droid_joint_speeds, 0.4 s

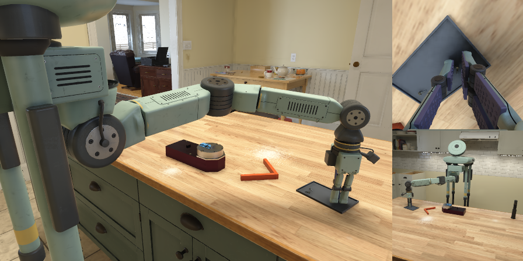R joints 1 96 101 64 79 83 -8, 777 -344 788, 0 0 -100, -82 -57 0, 11. Torso joints 621. Base. Camera 0 -513 1222, 69 65 -32, 69 -73 -1

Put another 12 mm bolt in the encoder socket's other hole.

[0.01, -0.03, 0.02, -0.01, 0.02, -0.03, 0.00, 0.91, 0.000, 0.000, 0.000, 0.000]
